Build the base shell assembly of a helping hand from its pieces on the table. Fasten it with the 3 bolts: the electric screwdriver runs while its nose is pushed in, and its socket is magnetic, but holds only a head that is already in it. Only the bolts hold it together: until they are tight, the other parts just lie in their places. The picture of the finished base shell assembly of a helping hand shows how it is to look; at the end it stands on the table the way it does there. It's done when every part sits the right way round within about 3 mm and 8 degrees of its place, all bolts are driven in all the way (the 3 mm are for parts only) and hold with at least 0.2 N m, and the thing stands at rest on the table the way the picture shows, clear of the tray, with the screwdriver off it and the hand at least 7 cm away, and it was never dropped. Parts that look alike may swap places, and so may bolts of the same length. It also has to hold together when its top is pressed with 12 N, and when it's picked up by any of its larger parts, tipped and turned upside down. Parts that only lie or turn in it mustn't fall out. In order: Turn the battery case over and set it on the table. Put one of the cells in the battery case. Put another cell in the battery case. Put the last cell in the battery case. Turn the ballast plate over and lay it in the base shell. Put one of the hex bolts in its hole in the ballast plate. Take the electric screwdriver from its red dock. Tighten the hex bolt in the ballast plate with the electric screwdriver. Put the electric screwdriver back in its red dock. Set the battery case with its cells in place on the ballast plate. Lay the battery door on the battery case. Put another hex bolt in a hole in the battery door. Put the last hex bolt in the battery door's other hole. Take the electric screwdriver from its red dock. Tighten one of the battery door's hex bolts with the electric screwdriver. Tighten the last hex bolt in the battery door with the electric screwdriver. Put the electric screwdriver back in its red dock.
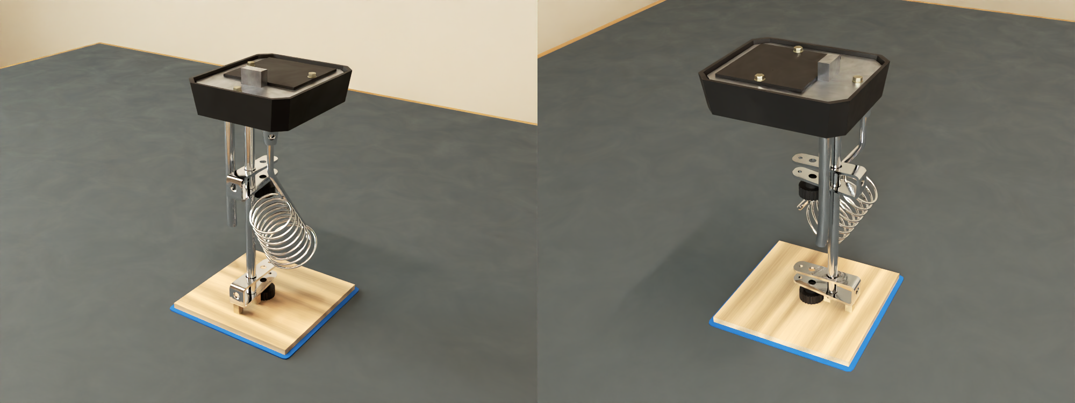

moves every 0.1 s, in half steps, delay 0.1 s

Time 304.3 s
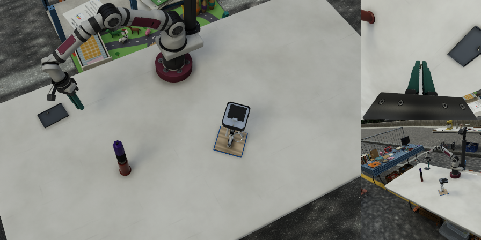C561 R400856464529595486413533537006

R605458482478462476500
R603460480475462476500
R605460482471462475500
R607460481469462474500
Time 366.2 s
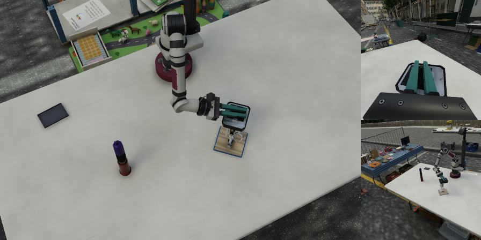C561 R558831441597525498494517402011

hold
hold
hold
hold
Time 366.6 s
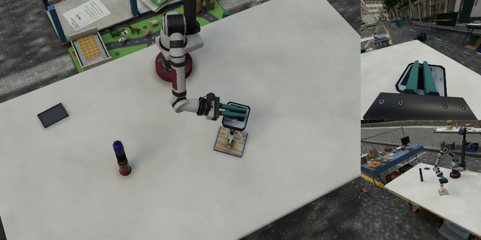C561 R558831441597525498494517402011

hold
hold
hold
hold
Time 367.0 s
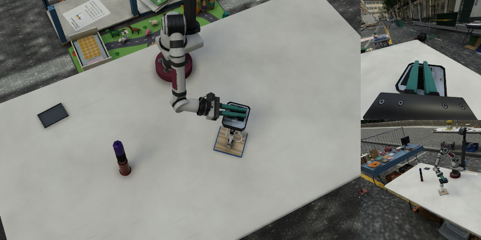C561 R558831441597525498494517402011

hold
hold
hold
hold
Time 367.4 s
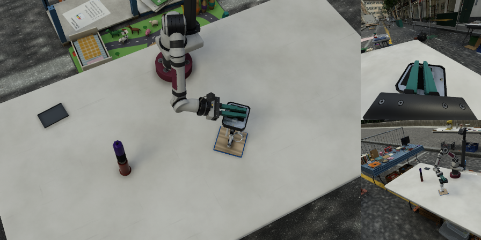C561 R558831441597525498494517402011

hold
hold
hold
hold
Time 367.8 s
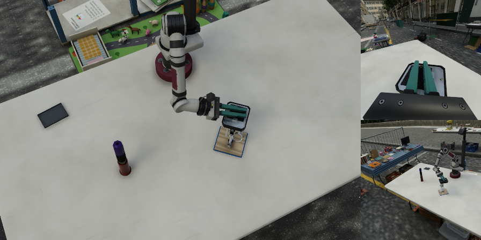C561 R558831441597525498494517402011

hold
hold
hold
hold
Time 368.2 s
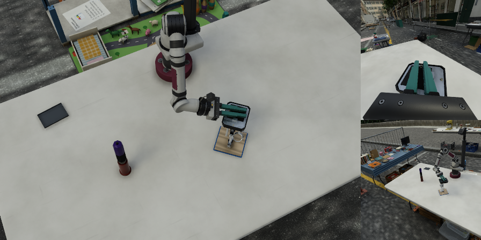C561 R558831441597525498494517402011

hold
hold
hold
hold
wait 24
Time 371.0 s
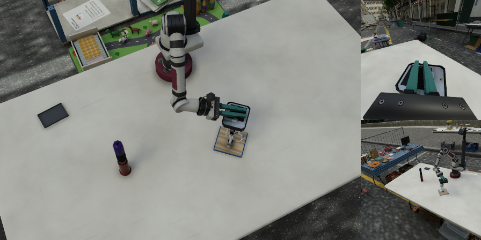C561 R558831441597525498494517402011

hold
R496492499500502500505
R482470497500506500500
R460458492499512502507
R431464488499522502500
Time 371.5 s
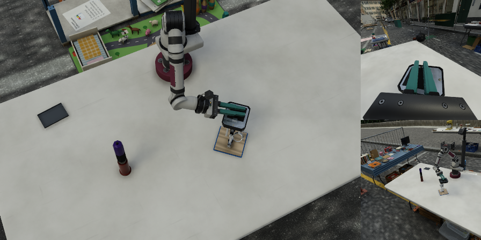C561 R554825440596526493489517402018

R408476485502528501505
R398486485503532502500
R395494485503532502505
R394504487503534502500
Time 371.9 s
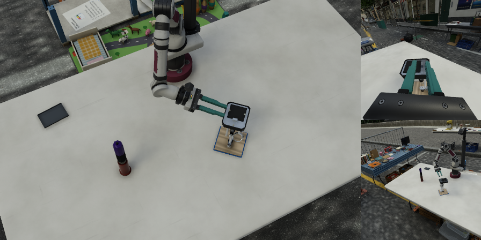C561 R532822437592527472466518408028

R394510487503534502505
R394510490503534502500
R393508491503534502504
R390508492502534504500
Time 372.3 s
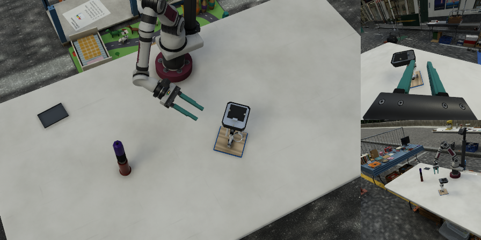C561 R509823435582529450444519419037

R388512492502532504505
R388516492502532504500
R389518493501532506505
R388518492501530506500
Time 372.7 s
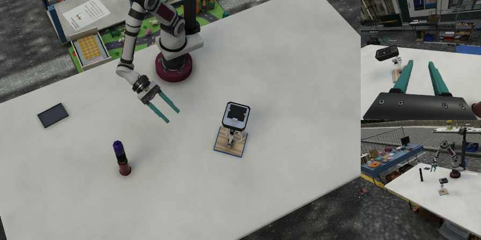C561 R488826433569531435428518433047

R387518489501528506505
R393520491500526507500
R396522494500526507500
R398526492500524507500
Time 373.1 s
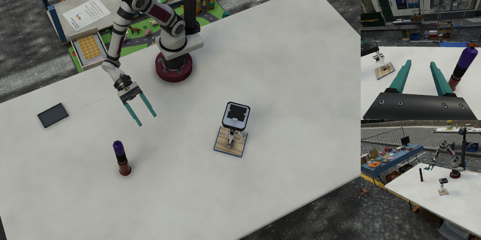C561 R462830432552533421415514450052

R399530488498520509500
R400532479496514512500
R410536466496510512505
R432542451495504514500
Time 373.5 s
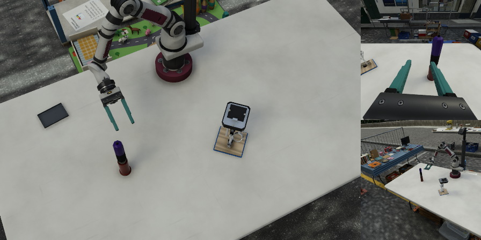C561 R443836428543534416410508458052

R455540443496498512500
R483528447497498508497
R503516460498500506500
R506508479
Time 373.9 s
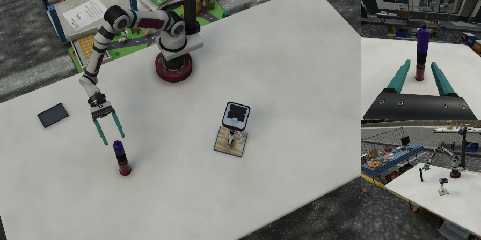C561 R436843416542534416410501456054

hold
hold
hold
hold
hold
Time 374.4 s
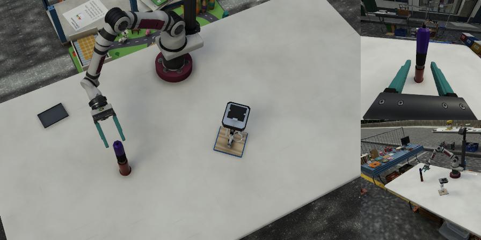C561 R437844415541535416410500456054

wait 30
R501502496
R509508479498498499500
R518512463498496499500
R522514459499496502500
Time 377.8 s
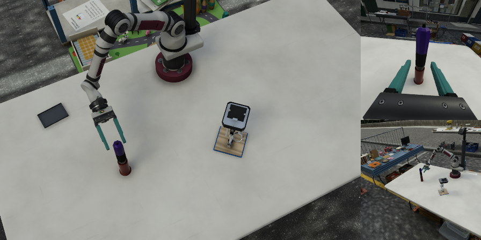C561 R439845411543534416411500455054

R520516460
R518514463
R516512469
R510508480
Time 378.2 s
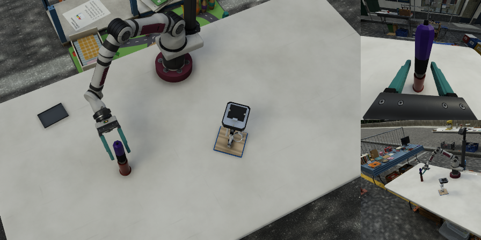C561 R442848404543534416411500454054

R507506490
R502504497
hold
hold
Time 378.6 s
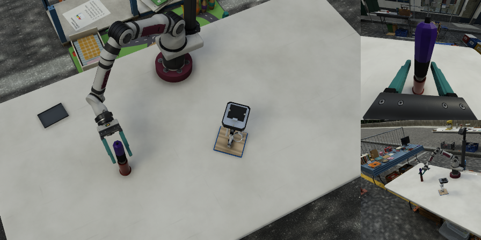C561 R443849402543534416411500454054

R500500500500500500460
R500500500500500500460
R500500500500500500460
R500500500500500500460
R500500500500500500466
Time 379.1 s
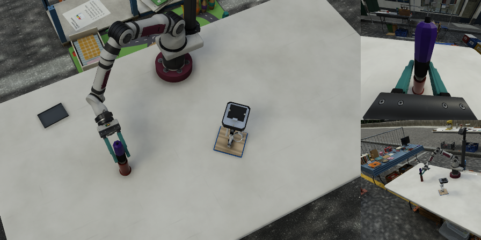C561 R443849402543534416411499454035

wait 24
R500498500
R503478500
R503454500
R502438501
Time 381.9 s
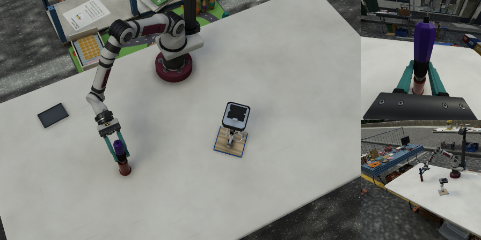C561 R444845402543534416411499454034

R499434502
R497436500
R500436500
R518432503498496499500
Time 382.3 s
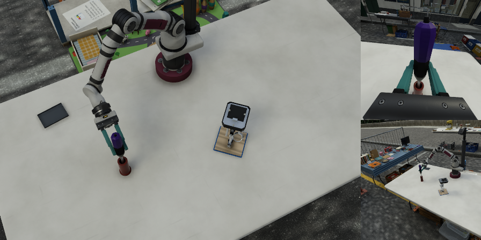C561 R444831402543534416411499454034

R540428508497494500500
R563434516497490500500
R583440523498484499500
R593446526498482499500
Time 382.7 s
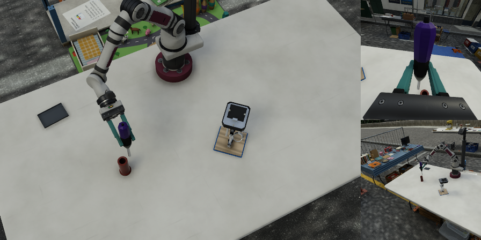C561 R454819405547534418413499450034

R599450525498480499500
R602456525500478497500
R602462528500478497500
R597466531500478500500
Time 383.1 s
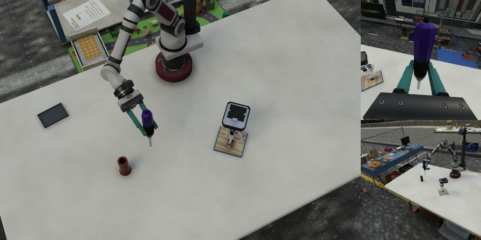C561 R478808411559533426422499437034

R593468533500476500500
R593468533498474499500
R595468537498474499500
R594472539498474499500
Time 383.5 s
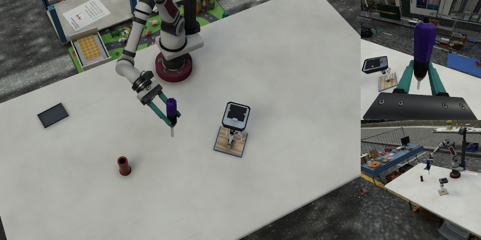C561 R498801419570534437434498425034

R594474539498472499500
R595476540498470499500
R596476543497470500500
R599478545497470500500
